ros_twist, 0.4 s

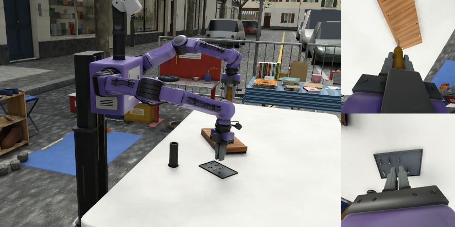R 592 -251 819, -3 -2 -100, 79 -61 -1, 10. L 612 169 998, -1 0 -100, -98 19 1, 29. Base. Camera 610 -1597 1392, -17 95 -28, 98 19 3

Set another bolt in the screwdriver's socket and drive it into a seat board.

right_twist: {linear: {x: 0.003, y: -0.001, z: -0.026}, angular: {x: -0.01, y: -0.01, z: 0.00}}
right_gripper: {position: 0.010}
left_twist: {linear: {x: 0.000, y: 0.000, z: -0.003}, angular: {x: 0.00, y: 0.00, z: 0.00}}
left_gripper: {position: 0.000}
cmd_vel: {linear: {x: 0.000, y: 0.000}, angular: {z: 0.000}}
